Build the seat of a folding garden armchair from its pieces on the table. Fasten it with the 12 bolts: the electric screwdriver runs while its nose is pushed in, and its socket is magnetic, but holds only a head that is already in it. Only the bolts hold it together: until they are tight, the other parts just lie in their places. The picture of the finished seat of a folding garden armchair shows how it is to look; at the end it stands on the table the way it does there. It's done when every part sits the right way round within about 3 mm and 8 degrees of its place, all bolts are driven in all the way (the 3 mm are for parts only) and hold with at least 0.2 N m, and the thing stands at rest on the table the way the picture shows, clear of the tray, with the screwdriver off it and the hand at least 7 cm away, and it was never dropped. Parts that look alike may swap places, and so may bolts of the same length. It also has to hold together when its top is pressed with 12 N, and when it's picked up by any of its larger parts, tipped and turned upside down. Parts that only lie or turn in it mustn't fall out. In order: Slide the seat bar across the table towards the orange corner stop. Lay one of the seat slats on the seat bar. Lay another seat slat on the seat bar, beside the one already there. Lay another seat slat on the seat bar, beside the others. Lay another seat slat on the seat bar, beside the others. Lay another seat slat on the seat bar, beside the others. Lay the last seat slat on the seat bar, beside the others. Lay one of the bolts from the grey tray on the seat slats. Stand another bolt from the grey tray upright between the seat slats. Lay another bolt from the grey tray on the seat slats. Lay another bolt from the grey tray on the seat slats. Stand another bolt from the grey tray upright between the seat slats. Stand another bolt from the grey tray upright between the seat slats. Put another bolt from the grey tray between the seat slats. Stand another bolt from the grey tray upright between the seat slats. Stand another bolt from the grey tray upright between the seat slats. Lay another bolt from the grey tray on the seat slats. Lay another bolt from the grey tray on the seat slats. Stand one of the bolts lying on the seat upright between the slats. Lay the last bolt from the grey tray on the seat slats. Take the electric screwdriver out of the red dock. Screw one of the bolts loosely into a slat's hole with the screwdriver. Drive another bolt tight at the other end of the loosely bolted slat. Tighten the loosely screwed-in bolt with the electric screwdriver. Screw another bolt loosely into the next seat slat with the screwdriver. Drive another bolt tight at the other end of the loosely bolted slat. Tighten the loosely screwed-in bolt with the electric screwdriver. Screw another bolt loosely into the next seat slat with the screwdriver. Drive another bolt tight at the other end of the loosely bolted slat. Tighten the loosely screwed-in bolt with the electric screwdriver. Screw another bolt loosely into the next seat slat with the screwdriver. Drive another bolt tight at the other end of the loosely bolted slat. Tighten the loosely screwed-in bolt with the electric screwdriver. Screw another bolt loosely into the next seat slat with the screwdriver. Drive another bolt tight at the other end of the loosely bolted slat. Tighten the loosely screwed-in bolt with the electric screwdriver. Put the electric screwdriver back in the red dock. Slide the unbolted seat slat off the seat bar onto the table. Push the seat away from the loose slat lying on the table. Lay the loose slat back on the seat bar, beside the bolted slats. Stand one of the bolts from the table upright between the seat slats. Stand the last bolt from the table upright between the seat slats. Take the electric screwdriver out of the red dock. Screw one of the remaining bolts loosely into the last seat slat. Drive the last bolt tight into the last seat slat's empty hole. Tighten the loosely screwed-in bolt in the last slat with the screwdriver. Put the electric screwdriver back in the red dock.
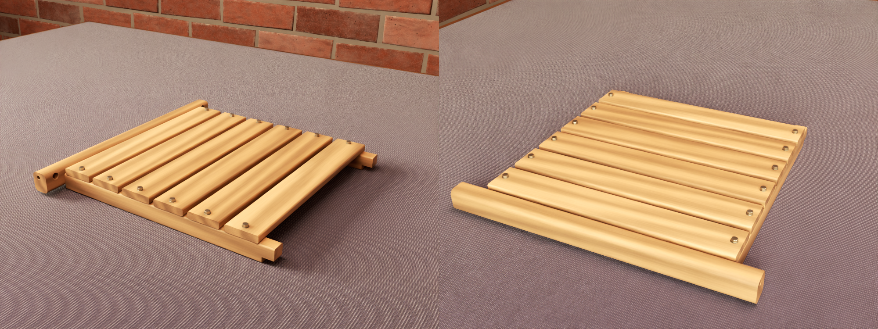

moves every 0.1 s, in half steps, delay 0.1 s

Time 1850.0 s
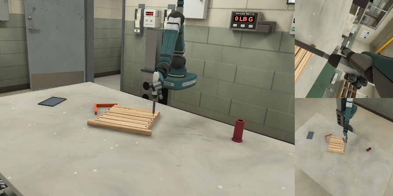C517 R509581547423533445555490417000t565596579i522532568m504534559e549497656

hold
hold
R500500500
hold
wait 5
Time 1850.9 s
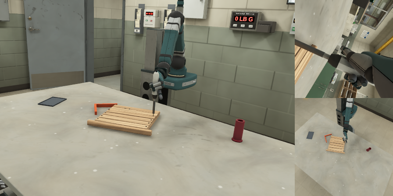C517 R509581547423533445555490417000t565596579i522532568m504534559e549498656

hold
hold
hold
hold
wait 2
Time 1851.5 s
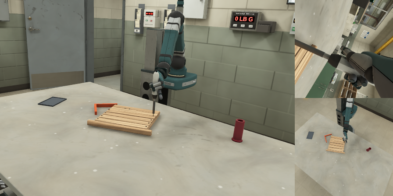C517 R509581547423533445555490417000t565596579i522532568m504534559e549498656

hold
hold
hold
hold
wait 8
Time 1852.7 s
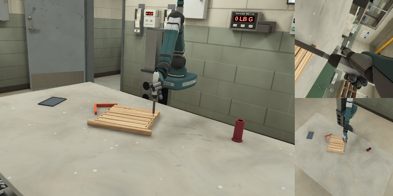C517 R509581547423533445555490417000t565596579i522532568m504534559e549498656

hold
hold
hold
hold
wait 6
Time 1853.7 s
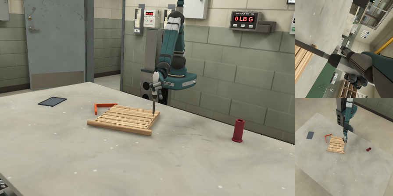C517 R509581547423533445555490417000t565596579i522532568m504534559e549498656

hold
hold
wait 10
R502500502
hold
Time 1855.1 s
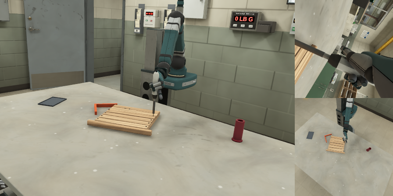C517 R509581547423533445555490417000t565596579i522532568m504534559e549498656

R502502500
R502502500
R502502500
hold
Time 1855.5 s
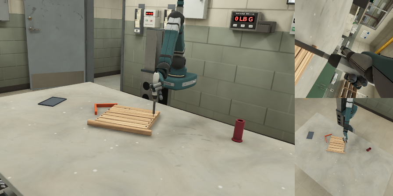C517 R509582547423533445555490417000t565596579i522532568m504534559e549498656

hold
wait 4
R500500500
hold
R500500500
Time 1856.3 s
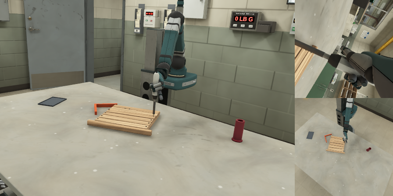C517 R509582547423533445555490417000t565596579i522532568m504534559e549498656

hold
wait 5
R500500502
hold
hold
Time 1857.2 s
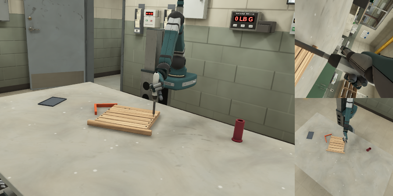C517 R509583547423533445555490417000t565596579i522532568m504534559e549498655

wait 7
R500500502
hold
R500502500
R500502500
hold
R502500502
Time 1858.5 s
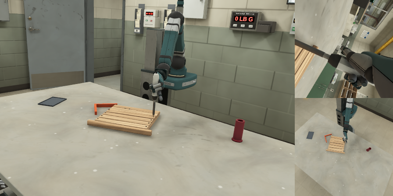C517 R509583548423533445555490417000t565596579i522532568m504534559e549498655

hold
hold
hold
hold
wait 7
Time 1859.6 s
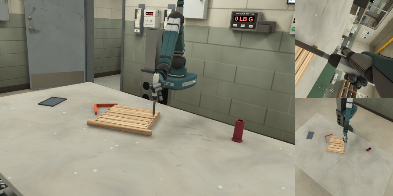C517 R509583548423533445555490417000t565596579i522532568m504534559e549498655

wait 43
R500500502
R500502500
hold
hold
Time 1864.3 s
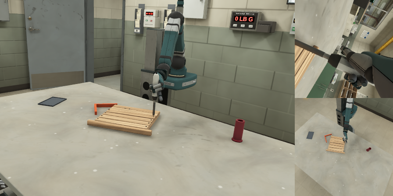C517 R509584548423533445555490417000t565596579i522532568m504534559e549498655

R502500498
R502502498
hold
R500502500
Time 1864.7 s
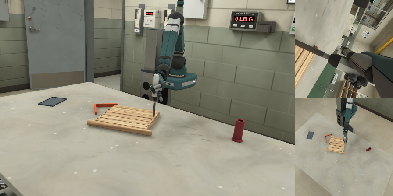C517 R509584547423533445555490417000t565596579i522532568m504534559e549499654

hold
R500502500
hold
R502502502
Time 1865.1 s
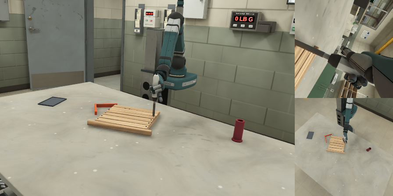C517 R509585547423533445555490417000t565596579i522532568m504534559e549499654

hold
hold
hold
R500500500
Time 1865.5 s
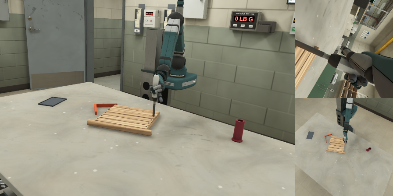C517 R509585547423533445555490417000t565596579i522532568m504534559e549499654

hold
hold
hold
hold
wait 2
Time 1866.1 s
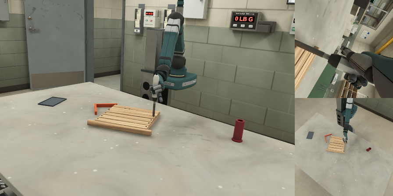C517 R509585547423534445555490417000t565596579i522532568m504534559e549499654

hold
hold
hold
hold
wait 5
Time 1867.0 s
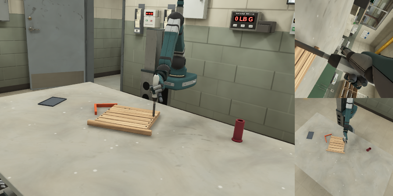C517 R509585547423534445555490417000t565596579i522532568m504534559e549499654

hold
hold
hold
hold
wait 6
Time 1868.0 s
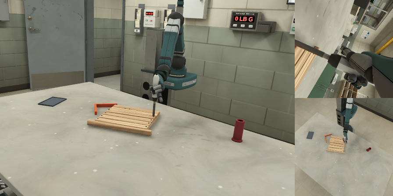C517 R509585547423534445555490417000t565596579i522532568m504534559e549499654

hold
hold
hold
hold
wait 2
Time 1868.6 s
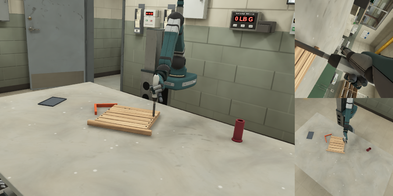C517 R509585547423534445555490417000t565596579i522532568m504534559e549499654

hold
hold
hold
hold
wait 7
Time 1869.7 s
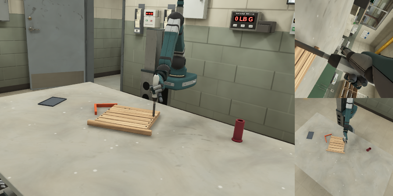C517 R509585547423534445555490417000t565596579i522532568m504534559e549499654

hold
hold
hold
hold
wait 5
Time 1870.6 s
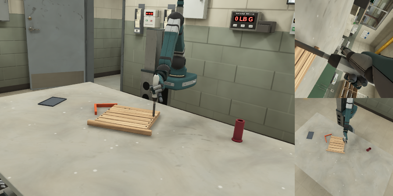C517 R509585547423534445555490417000t565596579i522532568m504534559e549499654

hold
R500504500
R500508500
hold
R500508500
R500508500
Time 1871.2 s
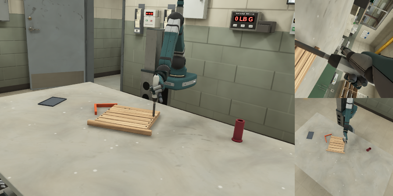C517 R509585547423534445555490417000t565596579i521532568m504534559e548499654

hold
R500508500
hold
R498508500
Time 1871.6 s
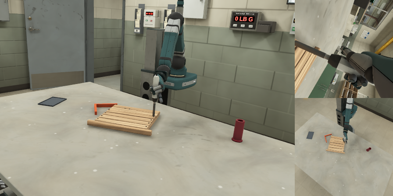C517 R509586547423534445555490417000t565596579i521532568m504534559e548499653

R498508502
hold
R500508500
hold
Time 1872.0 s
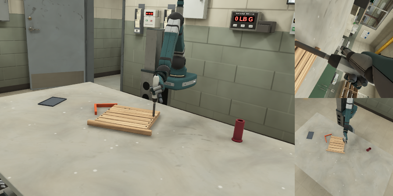C517 R509586547423534445555490417000t565596579i521532568m504534559e548500653

hold
R498510502
hold
hold
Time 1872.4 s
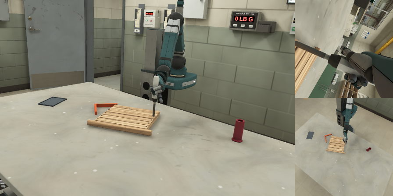C517 R509586547423534445555490417000t565596579i521532568m504534559e548500653

hold
hold
hold
R500510500
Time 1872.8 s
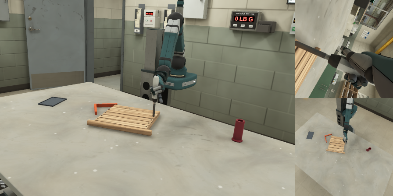C517 R509586547423534445555490417000t565596579i521532568m504534559e548500653

hold
hold
hold
hold
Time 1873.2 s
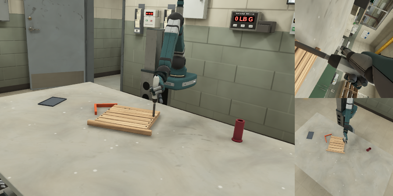C517 R509587547423534445555490417000t565596579i521532568m504534559e548500653

hold
hold
R498510502
hold
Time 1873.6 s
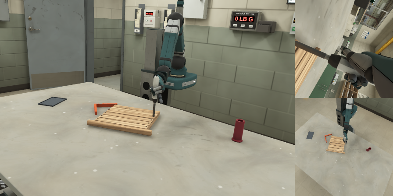C517 R509587547423534445555490417000t565596579i521532568m504534559e548500653

hold
hold
hold
hold
